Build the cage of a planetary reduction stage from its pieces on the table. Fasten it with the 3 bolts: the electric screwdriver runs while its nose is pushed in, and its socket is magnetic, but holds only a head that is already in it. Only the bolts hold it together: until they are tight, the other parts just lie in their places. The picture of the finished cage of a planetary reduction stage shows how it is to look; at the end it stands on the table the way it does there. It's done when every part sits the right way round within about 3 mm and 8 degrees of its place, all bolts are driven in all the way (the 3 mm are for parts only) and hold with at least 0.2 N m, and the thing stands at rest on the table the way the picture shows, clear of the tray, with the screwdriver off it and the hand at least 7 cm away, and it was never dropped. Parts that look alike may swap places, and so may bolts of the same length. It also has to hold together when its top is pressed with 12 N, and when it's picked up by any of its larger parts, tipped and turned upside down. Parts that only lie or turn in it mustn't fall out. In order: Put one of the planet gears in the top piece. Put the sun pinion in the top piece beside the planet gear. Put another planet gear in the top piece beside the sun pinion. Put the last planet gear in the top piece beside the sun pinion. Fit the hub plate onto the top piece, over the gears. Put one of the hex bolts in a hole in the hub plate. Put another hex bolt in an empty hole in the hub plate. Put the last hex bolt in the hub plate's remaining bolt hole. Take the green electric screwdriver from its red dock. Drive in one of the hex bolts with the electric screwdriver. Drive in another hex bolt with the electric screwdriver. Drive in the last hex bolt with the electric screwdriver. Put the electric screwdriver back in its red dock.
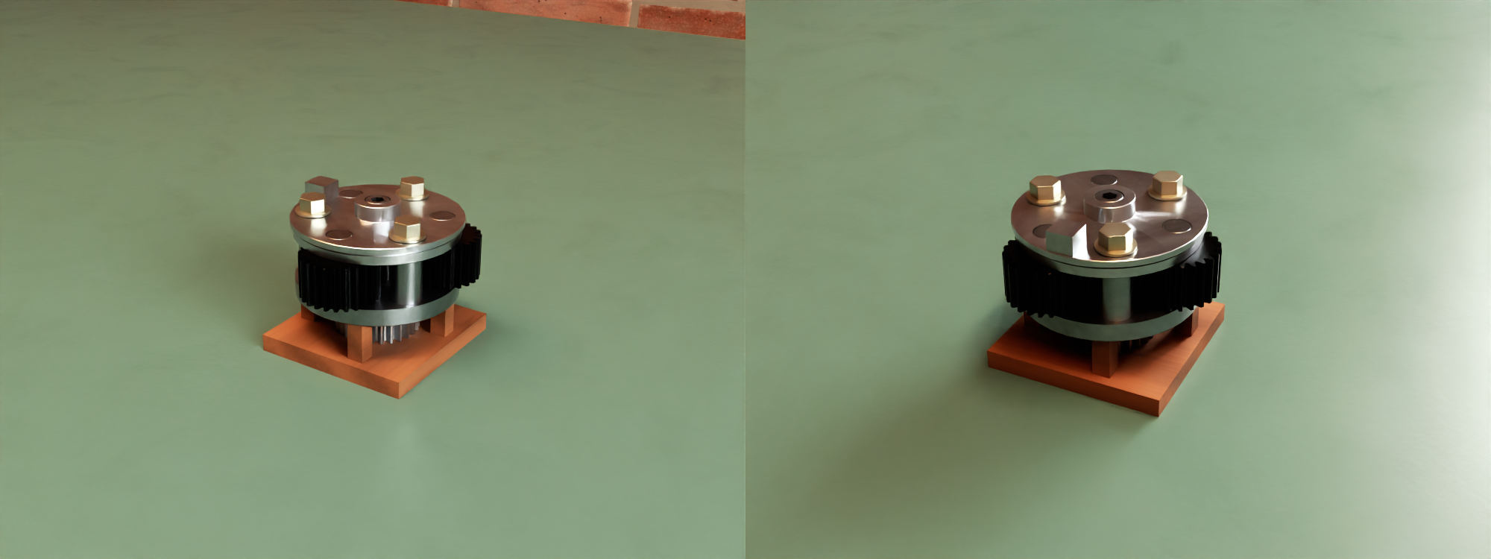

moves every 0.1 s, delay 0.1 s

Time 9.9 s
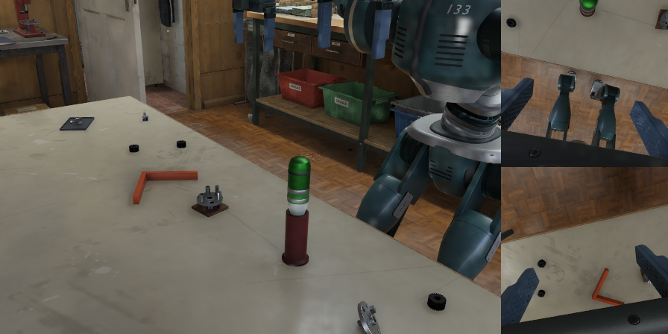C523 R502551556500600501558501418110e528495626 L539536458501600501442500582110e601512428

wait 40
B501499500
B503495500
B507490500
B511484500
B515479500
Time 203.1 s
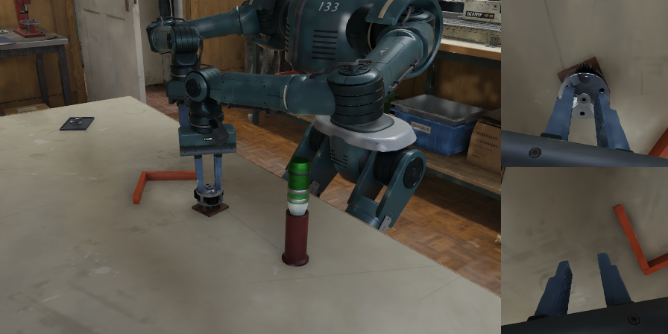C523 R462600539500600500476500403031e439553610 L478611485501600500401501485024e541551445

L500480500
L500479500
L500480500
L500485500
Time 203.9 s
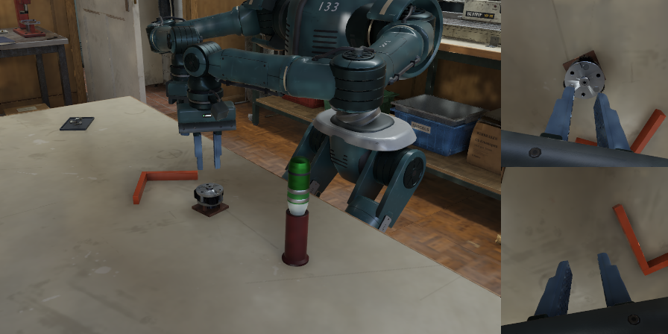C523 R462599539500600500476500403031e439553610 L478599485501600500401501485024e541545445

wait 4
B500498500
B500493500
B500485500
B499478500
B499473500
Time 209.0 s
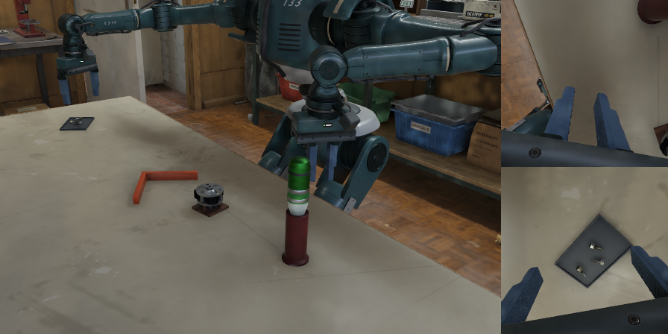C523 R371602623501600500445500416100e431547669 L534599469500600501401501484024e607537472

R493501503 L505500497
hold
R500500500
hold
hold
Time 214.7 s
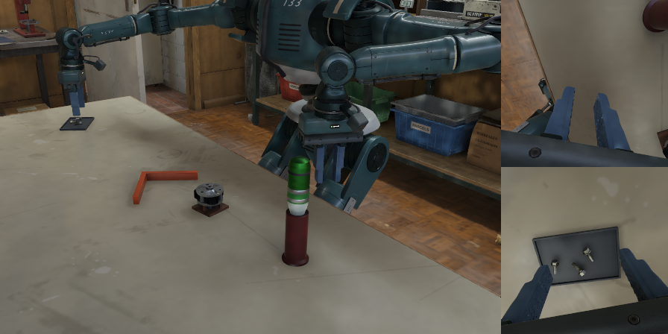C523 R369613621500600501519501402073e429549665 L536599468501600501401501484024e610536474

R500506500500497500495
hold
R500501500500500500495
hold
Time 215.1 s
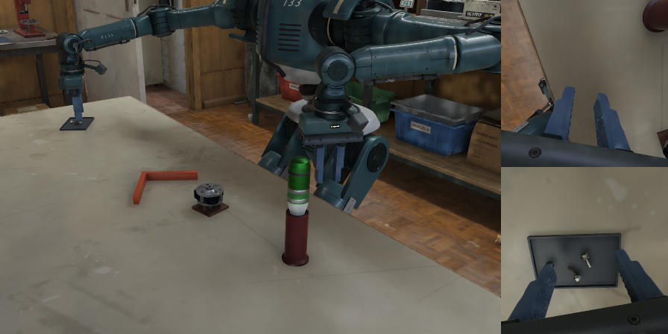C523 R369615621500600501524501403067e429550664 L536599468501600501401501484024e610536474

R500500500500500500495
hold
R500500500500500500495
hold
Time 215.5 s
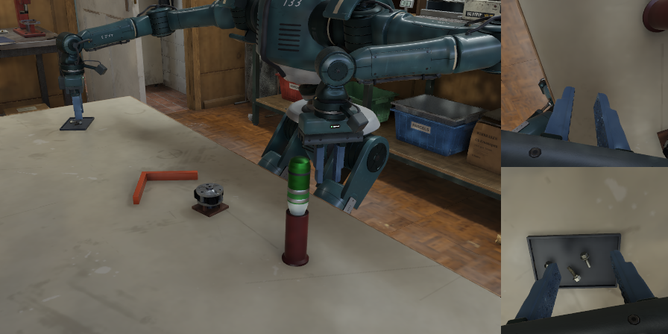C523 R369615621500600501524501403057e429550664 L536599468501600501401501484024e610536474

R500500500500500500495
hold
R500500500500500500495
hold
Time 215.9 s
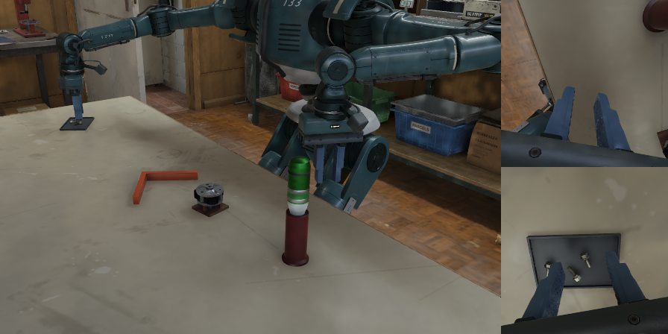C523 R369615621500600501524501403043e429550664 L536599468501600501401501484024e610536474

R501501500500500500495
R502504500
R502507501500501500495
R502508501
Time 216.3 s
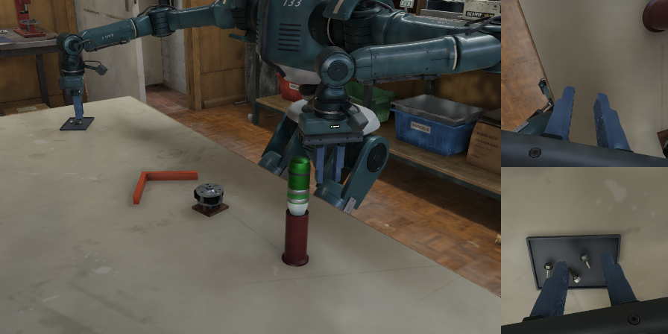C523 R370616621500600501525501403037e429550665 L536599468501600501401501484024e610536474

R502507500500501500495
R501505500
R501503500500500500495
hold
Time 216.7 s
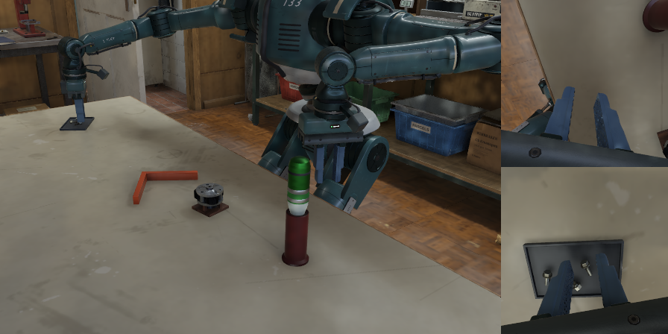C523 R370619621500600501523501403027e429551665 L536599468501600501401501484024e610536474

R500500500500500500495
hold
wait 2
R500502500
R500504500
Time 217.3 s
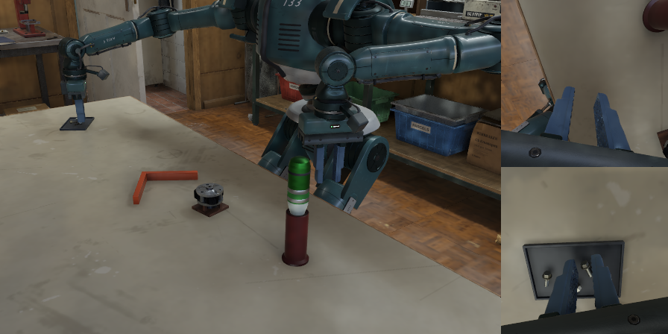C523 R370619621500600501523501403017e429551665 L536599468501600501401501484024e610536474

R500505500
R500505500
R500505500
R500505500
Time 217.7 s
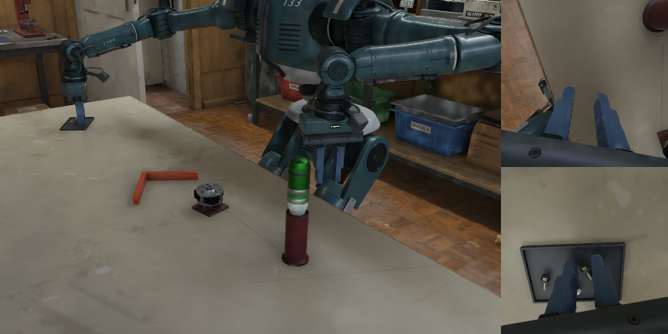C523 R370621621500600501523501403017e429552664 L536599468501600501401501484024e610536474

R500505500
R500504500
R500503500
R500500500
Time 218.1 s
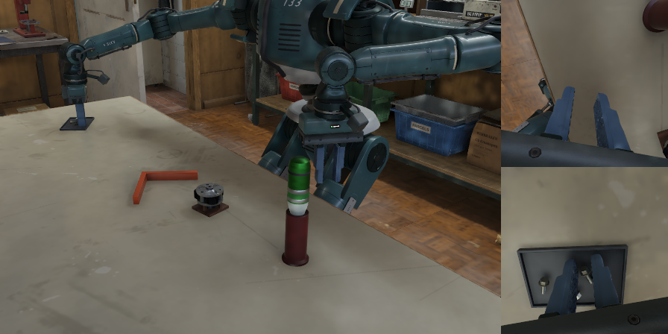C523 R370622621500600501523500403017e429552664 L536599468501600501401501484024e610536474

hold
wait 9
R500500500500500500495
hold
R500500500500500500497
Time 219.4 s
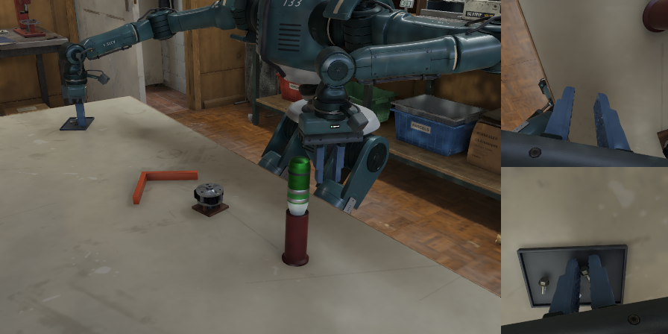C523 R370622621500600501523501403012e429552664 L536599468501600501401501484024e610536474

hold
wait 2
R500498500500500500497
R500494500
R501488498499500500500
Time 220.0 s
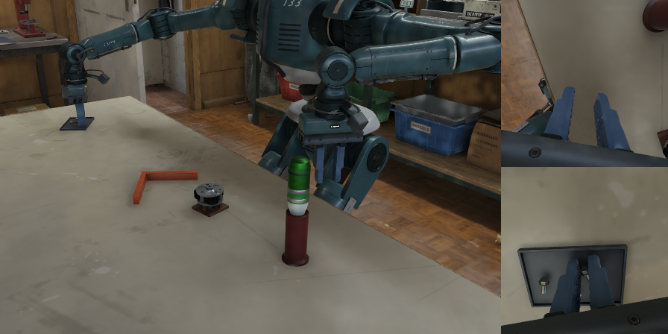C523 R370621621500600501523501403011e429552664 L536599468501600501401501484024e610536474

R504483496498501499500
R511480490497504498500
R519480480495507497500
R527482470492510495500
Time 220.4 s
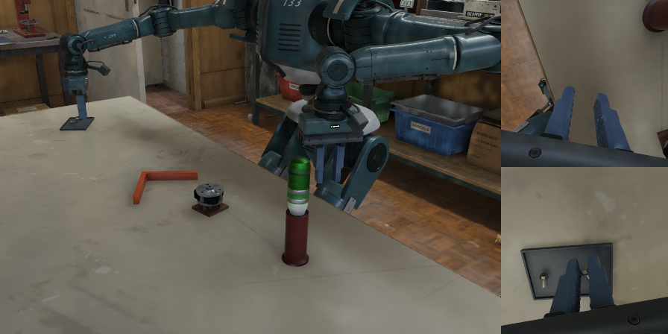C523 R375613616502600496518495402011e430550667 L536599468501600501401501484024e610536474

R534487465491513493500
R537489461490514492500
R539489459490514491500
R539490459490514490500
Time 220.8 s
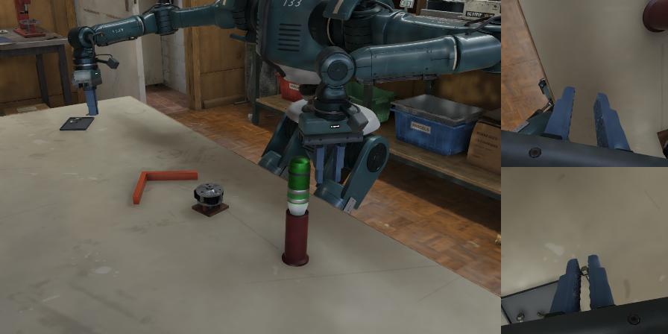C523 R388608602509598483500482402011e431549669 L536599468501600501401501484024e610536474

R539490458490514490500
R539491458490514489500
R539493459491513488500
R539495459491513488500e498504494
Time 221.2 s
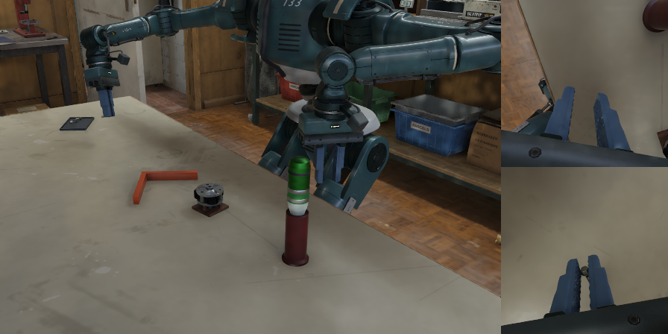C523 R406604582519591464474470408011e431552668 L536599468501600501401501484024e610536474

R539496459491513488500
R539497460491513487500
R540498459492512486500
R539497459492512486500
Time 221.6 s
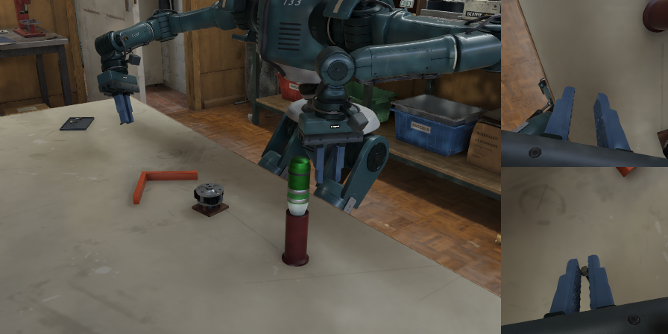C523 R423603564527582449451466420011e430555664 L536599468501600501401501484024e610536474

R539497459492511486500
R538496460493511486500e496512483
R538496459493511485500
R538496459493510484500
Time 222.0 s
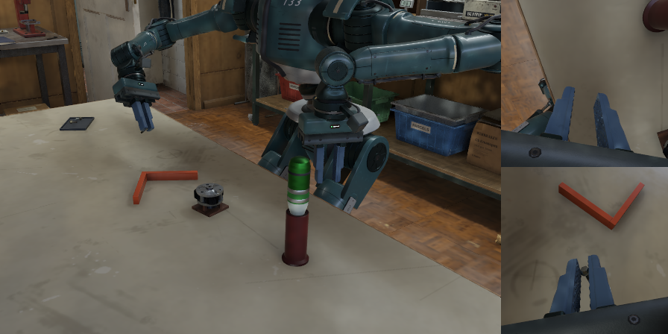C523 R439601546533569436432470433011e428561656 L536599468501600501401501484024e610536474

R538496460494509484500
R538496460494509484500
R538494460494508484500
R539493460494508483500e502518469
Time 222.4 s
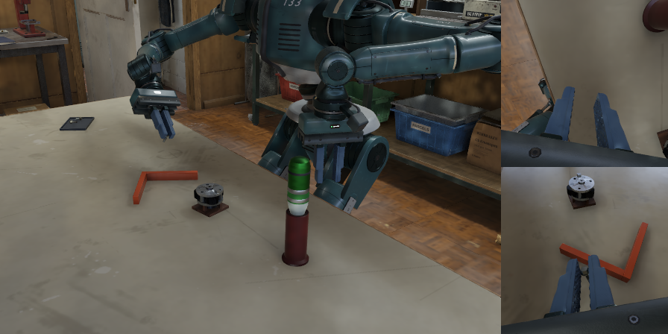C523 R455599529539554425418483445011e428569645 L536599468501600501401501484024e610536474

R538492460494507482500
R538491461494507482500
R538492461495506482500
R537493461495505483500
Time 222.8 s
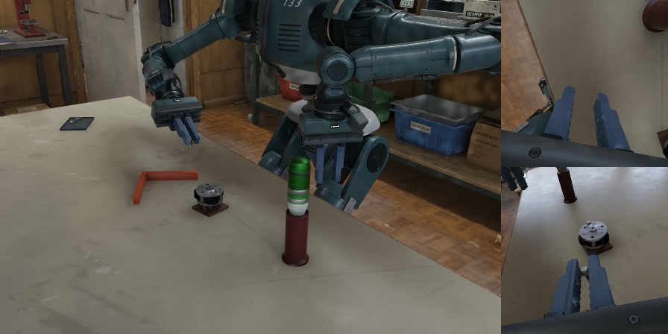C523 R471595511543536417411502454011e431578630 L536599468501600501401501484024e610536474

R535496463495505484500
R530499469496504486500
R521505478497502489500
R511509487498501494500
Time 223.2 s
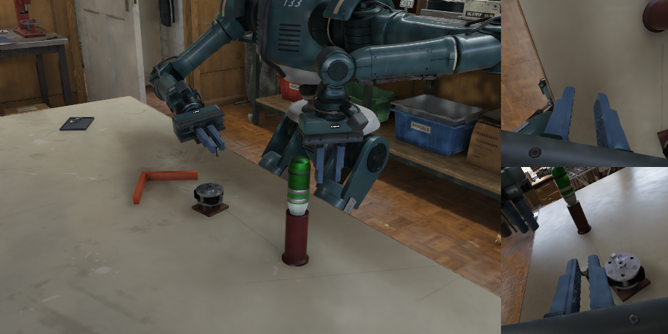C523 R483594498545523414411516458011e438586620 L536599468501600501401501484024e610536474

R505511494499501497500
R501508498
hold
hold
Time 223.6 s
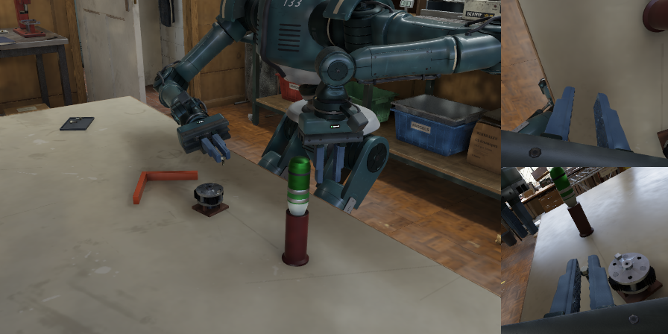C523 R485598496545520413411520459011e441589617 L536599468501600501401501484024e610536474

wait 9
R500501498
R499501494500500501500
R498503488
R497505480499500502500
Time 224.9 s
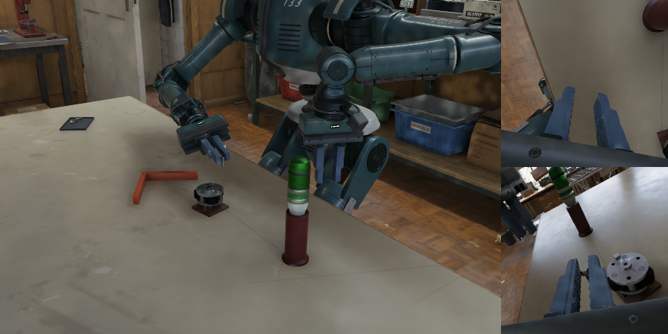C523 R485598494545520413411519458011e442589614 L536599468501600501401501484024e610536474

R497507475498500502500
R498509475499500502500
R499511481500500502500
R500510489
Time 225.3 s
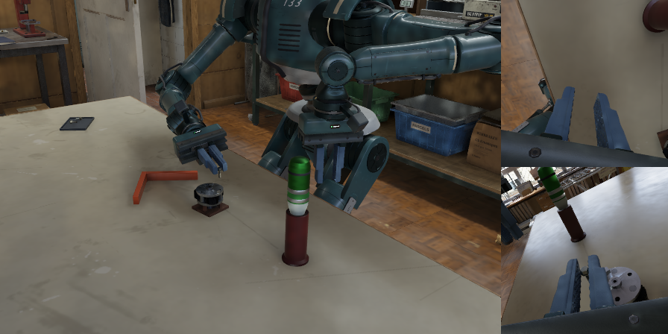C523 R484602484545520413411516458011e446590606 L536599468501600501401501484024e610536474

R500509494
R500506498
R500504499
R500501500
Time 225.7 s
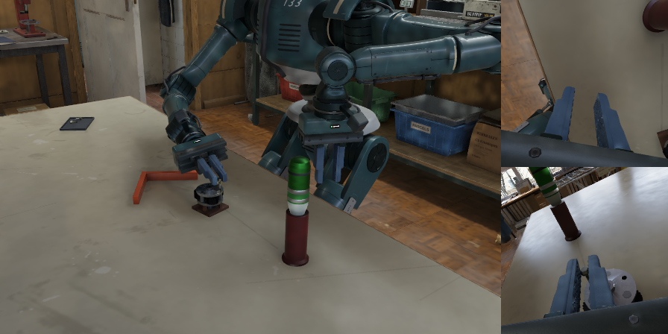C523 R484605482544520413411515458011e448592605 L536599468501600501401501484024e610536474

hold
hold
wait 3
R500499499
R500498499
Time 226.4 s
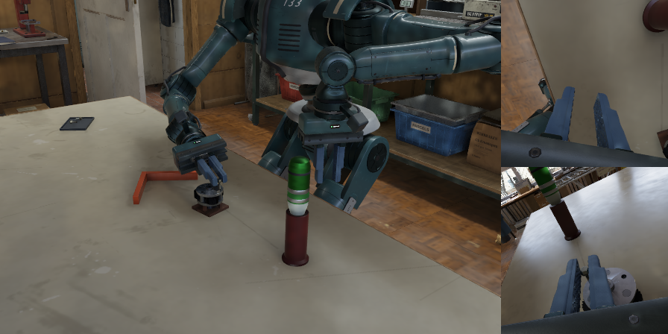C523 R484605482544520413411515458011e448592604 L536599468501600501401501484024e610536474

hold
hold
R500499500
R500499501
R500499501
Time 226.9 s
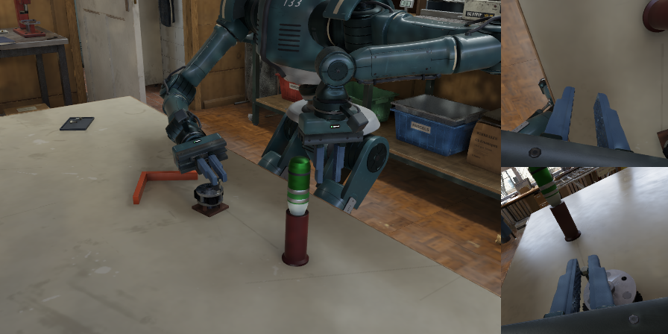C523 R484604482544520413411515458011e448591604 L536599468501600501401501484024e610536474

R500499501
R499498500
hold
hold
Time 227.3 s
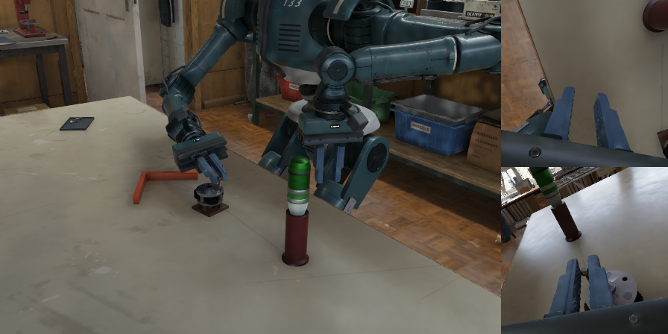C523 R484604482544520413411515458011e447591605 L536599468501600501401501484024e610536474

R500500499
R500499499
R501498499
hold
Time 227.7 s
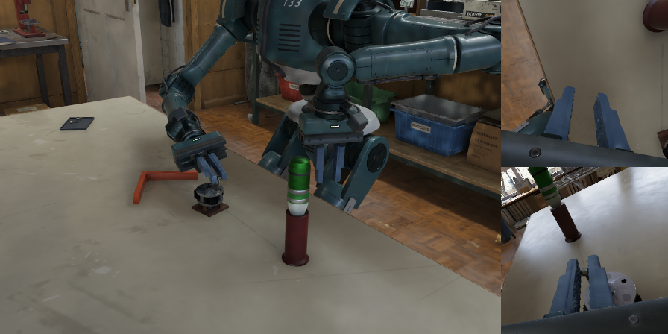C523 R484603482544520413411515458011e447591604 L536599468501600501401501484024e610536474

R501499500
R500499501
R499499501
hold
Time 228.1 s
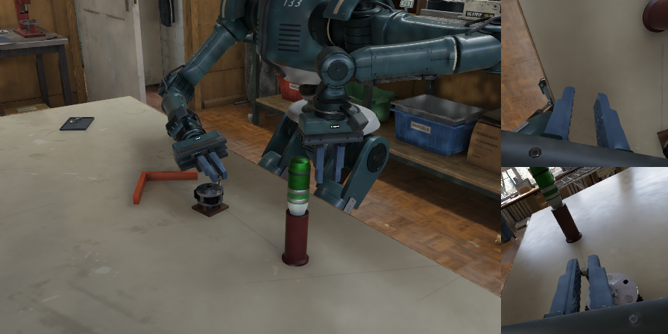C523 R484603482544520413411515458011e447591604 L536599468501600501401501484024e610536474

hold
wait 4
R501499500
R501498501
hold
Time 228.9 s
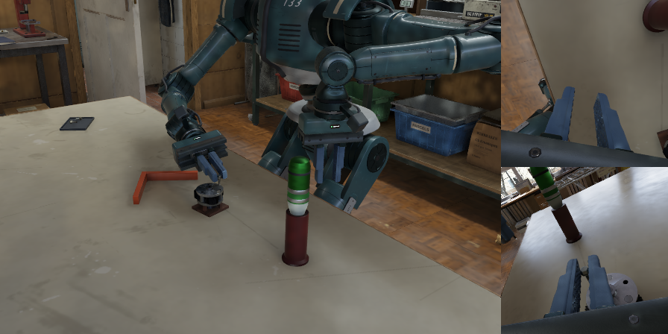C523 R484603482544520413411515458011e447590604 L536599468501600501401501484024e610536474

R499499500
hold
R499499499
R499499499
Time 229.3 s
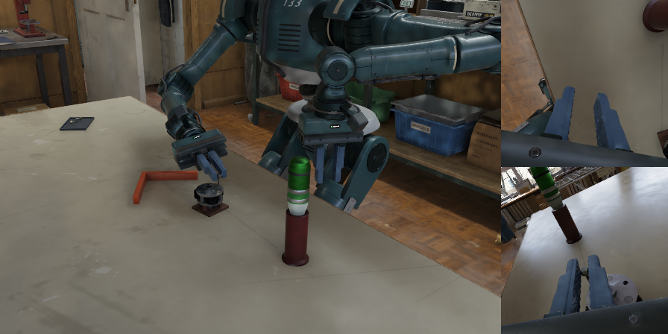C523 R484602482544520413411515458011e446590604 L536599468501600501401501484024e610536474

R500498499
R501499499
R501499499
R501499500
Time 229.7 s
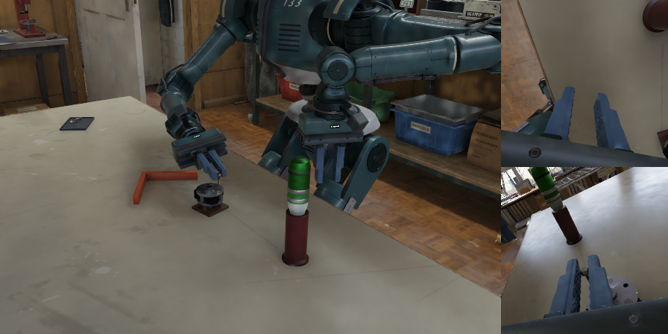C523 R484602482544520413411515458011e446590604 L536599468501600501401501484024e610536474

R501499501
R501499502
hold
R499499501
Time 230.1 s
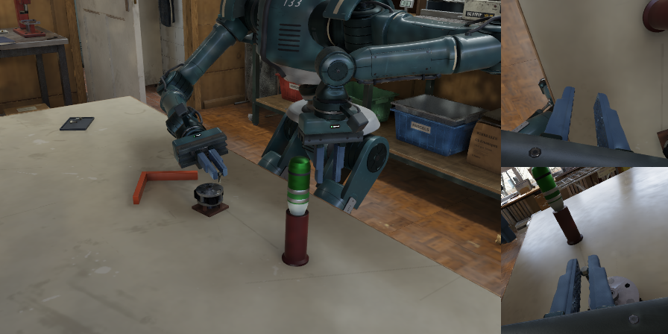C523 R484601482544520413411515458011e446589604 L536599468501600501401501484024e610536474

R499499500
hold
R500499499
hold
hold
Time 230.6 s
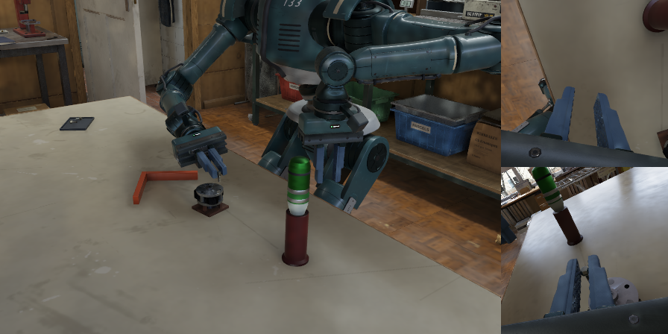C523 R484601482544520413411515458011e446589604 L536599468501600501401501484024e610536474

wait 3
R501500500
R502499501
R501498501
R498499501
hold
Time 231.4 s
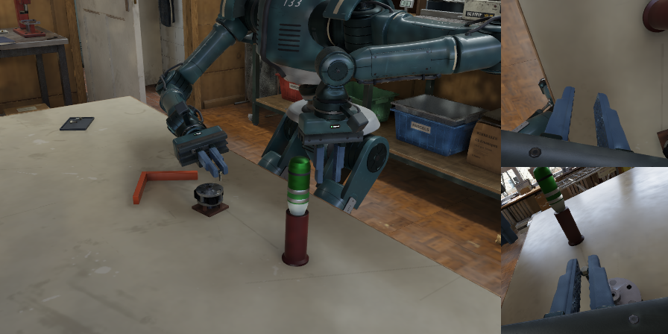C523 R484600482544520413411515458011e445589604 L536599468501600501401501484024e610536474

R498499500
R499498499
R499499498
R500499498
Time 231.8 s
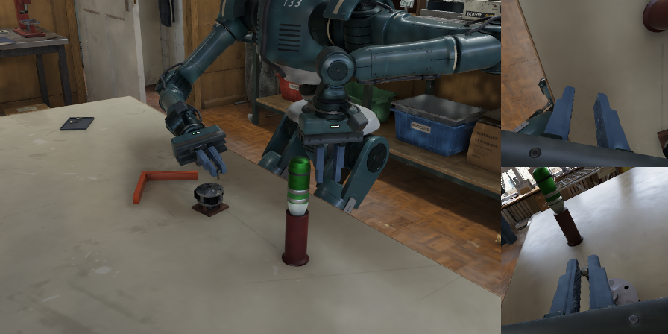C523 R483600482544520413411515458011e445589604 L536599468501600501401501484024e610536474

R501499498
R502499499
R502499500
R502498502
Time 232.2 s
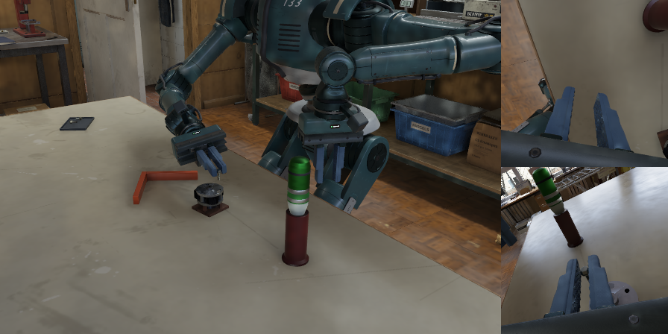C523 R484600482544520413411515458011e445588603 L536599468501600501401501484024e610536474

hold
R499499502
R498499502
R499499500
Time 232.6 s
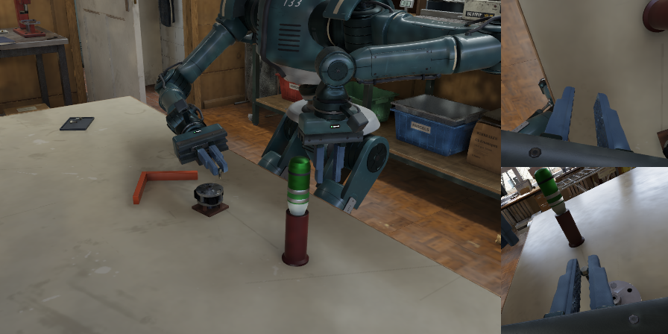C523 R484599482544520413410515458011e444588604 L536599468501600501401501484024e610536474

R500499499
R500499498
R500499499
hold
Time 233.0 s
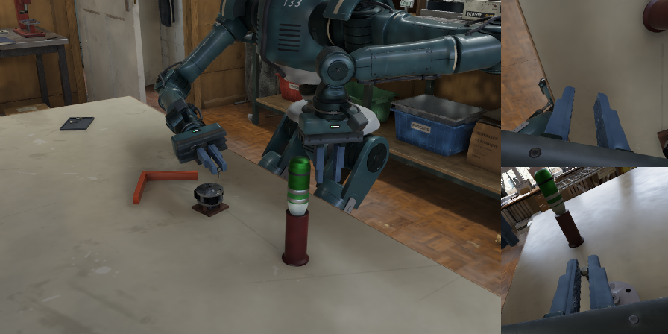C523 R484599482544520413410515458011e444588604 L536599468501600501401501484024e610536474

hold
Re507507502
hold
R500500501
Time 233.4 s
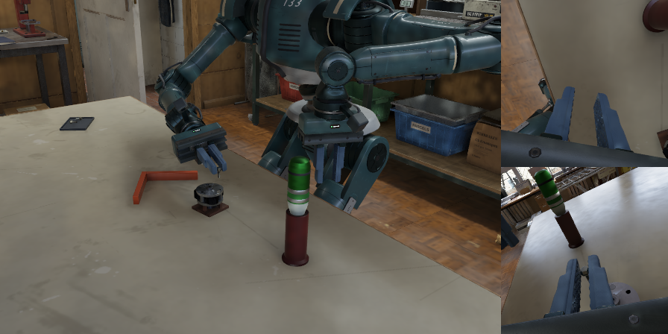C523 R484599482544520413411515458011e445589604 L536599468501600501401501484024e610536474

R499499501
R499498500
hold
R500499499
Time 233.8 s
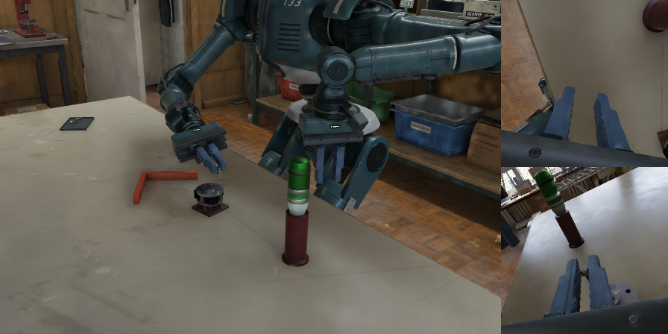C523 R484598482544520413411515458011e446589604 L536599468501600501401501484024e610536474

hold
R501499499
R501498500
hold
hold
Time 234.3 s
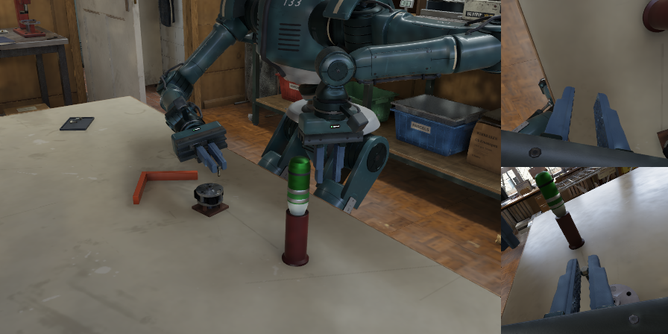C523 R484598482544520413411515458011e446589604 L536599468501600501401501484024e610536474

R500499501
hold
R500499501
R499499501
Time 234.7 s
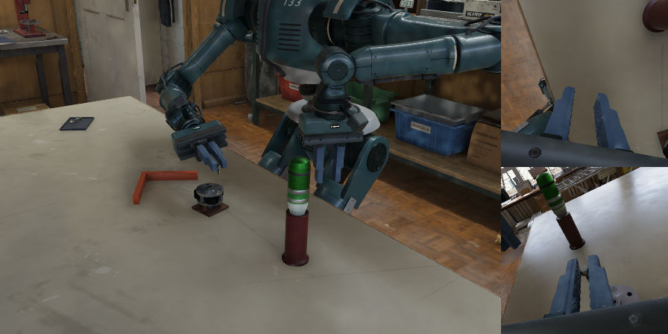C523 R484597482544520413411515458011e445589604 L536599468501600501401501484024e610536474

R499499500
R499499499
R500499499
hold
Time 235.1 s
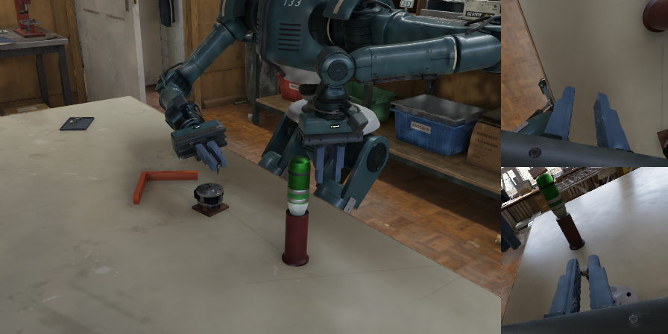C523 R483597482544520413410515458011e445588604 L536599468501600501401501484024e610536474

R501499500
hold
hold
hold
Re504505501
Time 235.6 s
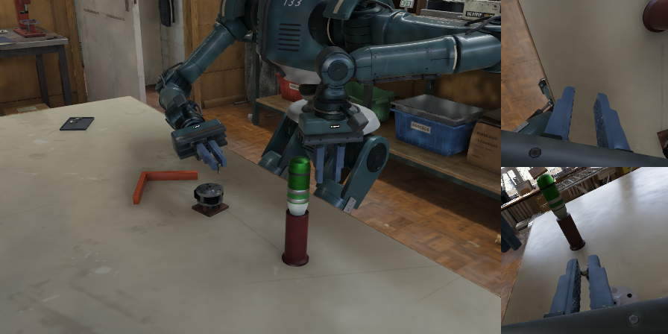C523 R484596482544520413411515458011e445588604 L536599468501600501401501484024e610536474

hold
R501500499
R501498497
R501498499
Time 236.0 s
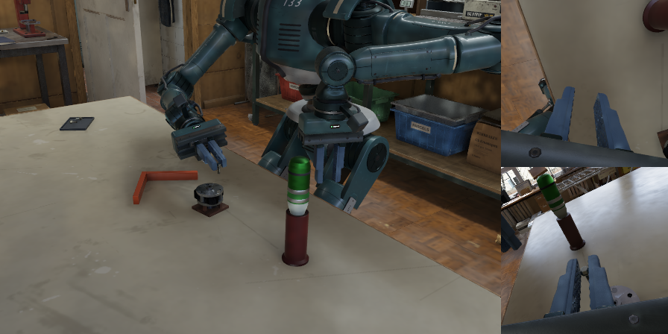C523 R484596482544520413411515458011e446589604 L536599468501600501401501484024e610536474

R502499501
R501499503
R499499503
R498499502
